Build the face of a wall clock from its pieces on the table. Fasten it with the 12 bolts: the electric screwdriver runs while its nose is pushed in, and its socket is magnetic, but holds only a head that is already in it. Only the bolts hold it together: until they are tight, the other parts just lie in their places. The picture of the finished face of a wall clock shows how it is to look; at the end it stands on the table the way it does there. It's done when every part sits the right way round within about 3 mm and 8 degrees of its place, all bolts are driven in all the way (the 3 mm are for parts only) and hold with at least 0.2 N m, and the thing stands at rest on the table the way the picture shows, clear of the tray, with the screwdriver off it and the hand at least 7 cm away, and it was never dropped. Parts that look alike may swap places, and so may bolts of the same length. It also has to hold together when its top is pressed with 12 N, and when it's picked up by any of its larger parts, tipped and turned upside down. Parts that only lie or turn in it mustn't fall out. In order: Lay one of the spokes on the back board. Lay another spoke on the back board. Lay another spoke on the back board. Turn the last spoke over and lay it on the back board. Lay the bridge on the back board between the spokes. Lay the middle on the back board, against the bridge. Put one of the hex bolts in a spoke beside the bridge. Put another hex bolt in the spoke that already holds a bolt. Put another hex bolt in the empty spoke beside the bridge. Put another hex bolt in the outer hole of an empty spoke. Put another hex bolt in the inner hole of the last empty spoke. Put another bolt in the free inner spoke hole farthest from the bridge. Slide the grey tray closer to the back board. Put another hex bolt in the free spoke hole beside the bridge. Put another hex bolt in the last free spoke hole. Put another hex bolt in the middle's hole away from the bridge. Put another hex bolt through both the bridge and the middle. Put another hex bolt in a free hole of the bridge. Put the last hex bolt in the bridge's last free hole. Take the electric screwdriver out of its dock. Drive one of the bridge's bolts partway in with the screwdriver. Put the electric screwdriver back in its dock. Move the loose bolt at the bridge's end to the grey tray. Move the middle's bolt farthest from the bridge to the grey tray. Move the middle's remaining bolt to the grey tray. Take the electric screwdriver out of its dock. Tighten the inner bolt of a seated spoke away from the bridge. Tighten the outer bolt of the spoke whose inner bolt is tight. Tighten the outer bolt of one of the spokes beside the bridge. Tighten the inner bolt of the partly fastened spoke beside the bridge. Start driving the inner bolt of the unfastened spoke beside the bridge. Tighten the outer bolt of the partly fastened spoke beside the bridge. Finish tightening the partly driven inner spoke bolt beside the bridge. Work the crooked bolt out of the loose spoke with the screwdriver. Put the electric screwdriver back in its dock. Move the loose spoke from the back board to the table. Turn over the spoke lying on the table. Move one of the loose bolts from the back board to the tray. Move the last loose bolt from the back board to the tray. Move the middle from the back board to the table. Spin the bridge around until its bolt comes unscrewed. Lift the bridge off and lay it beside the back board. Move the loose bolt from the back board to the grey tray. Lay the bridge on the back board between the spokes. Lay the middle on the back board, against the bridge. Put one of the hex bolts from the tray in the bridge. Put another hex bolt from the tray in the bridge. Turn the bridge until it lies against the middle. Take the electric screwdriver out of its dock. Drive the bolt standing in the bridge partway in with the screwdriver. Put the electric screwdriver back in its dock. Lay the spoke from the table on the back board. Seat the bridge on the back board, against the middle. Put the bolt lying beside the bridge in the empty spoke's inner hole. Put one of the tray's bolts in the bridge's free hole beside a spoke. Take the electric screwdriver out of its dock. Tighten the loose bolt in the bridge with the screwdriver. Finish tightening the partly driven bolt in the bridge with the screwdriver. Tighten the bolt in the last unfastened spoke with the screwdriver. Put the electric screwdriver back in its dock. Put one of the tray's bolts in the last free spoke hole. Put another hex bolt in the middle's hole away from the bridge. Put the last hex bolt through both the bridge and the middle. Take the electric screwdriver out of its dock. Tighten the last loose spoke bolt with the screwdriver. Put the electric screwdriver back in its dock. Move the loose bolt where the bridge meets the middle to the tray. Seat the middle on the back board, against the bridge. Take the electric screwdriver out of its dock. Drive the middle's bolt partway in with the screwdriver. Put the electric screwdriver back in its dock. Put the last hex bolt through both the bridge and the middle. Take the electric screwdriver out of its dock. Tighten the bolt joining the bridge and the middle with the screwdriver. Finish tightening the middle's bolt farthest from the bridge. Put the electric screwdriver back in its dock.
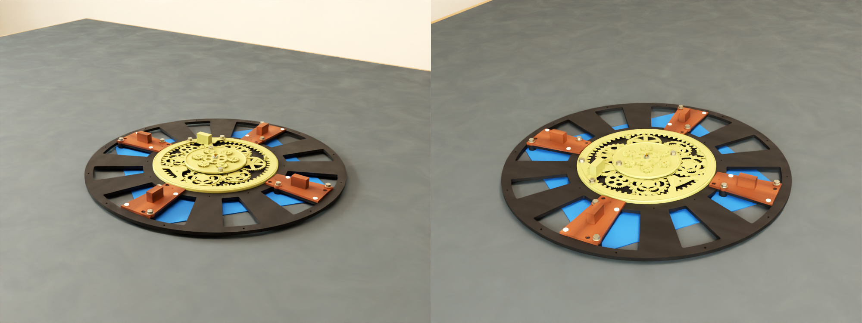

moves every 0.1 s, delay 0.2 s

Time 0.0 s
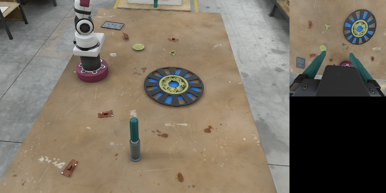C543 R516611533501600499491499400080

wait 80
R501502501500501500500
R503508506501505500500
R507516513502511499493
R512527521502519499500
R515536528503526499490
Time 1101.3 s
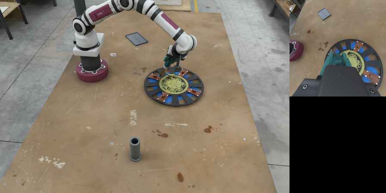C543 R533663489484576563596528492028

R498491465489513496500
R498491457487515495500
R497493454486516494500
R496497454486516493500
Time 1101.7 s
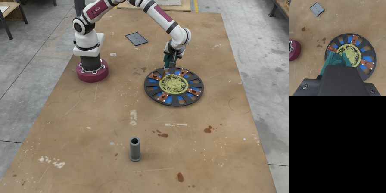C543 R532659480495584555595521477028

R495501457487514493500
R496501467490510495500
R497501478494507496500
R498500488497504498500
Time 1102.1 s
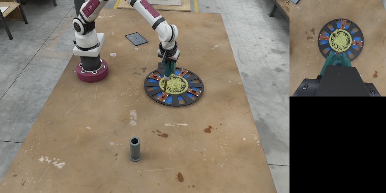C543 R531658461514592537588505454028

hold
hold
hold
hold
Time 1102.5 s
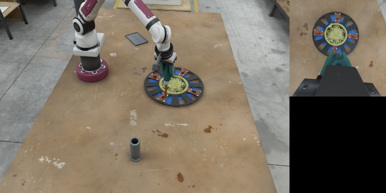C543 R530658455520593531585499448028

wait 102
R501499498500502501500
R503498495502506502500
R505498491505512503500
R507497486508519505500
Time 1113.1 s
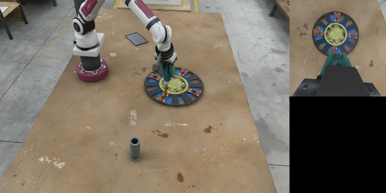C543 R530658455519593531584500446028

R509499483509524507500
R511501480509525509500
R511504480509525510500
R509506480508525511500
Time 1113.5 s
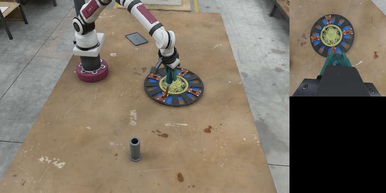C543 R533658449520591536565515425028

R508507483507522510500
R506505488505515507500
R504503492502509504500
hold
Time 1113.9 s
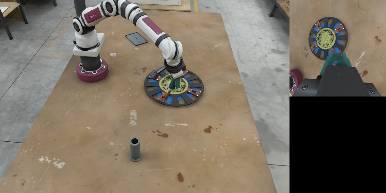C543 R537660441519590540534532412028

hold
R500499500500500500500
hold
hold
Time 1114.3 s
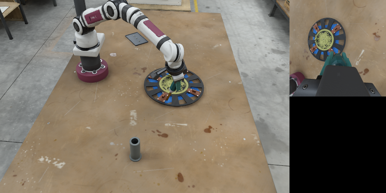C543 R538661440519590540529534410028

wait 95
R499499500
R497500500
R496500500
R495501500
R495502500
R496503501
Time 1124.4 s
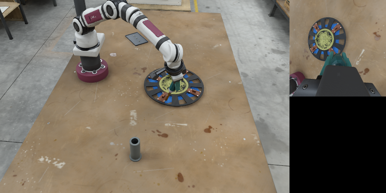C543 R537661440519590540529533410028

R497502501
hold
hold
hold
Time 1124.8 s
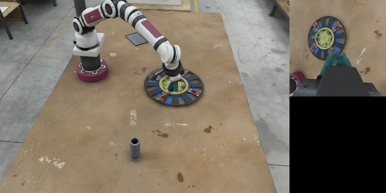C543 R535662440519590540529534410028

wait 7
R499499500500499499500
hold
hold
hold
hold
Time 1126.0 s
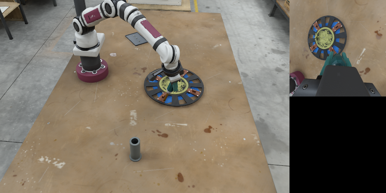C543 R535662440519590540530533410028

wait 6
R500501500
R499502500
R499502501
R499502501
R499502501
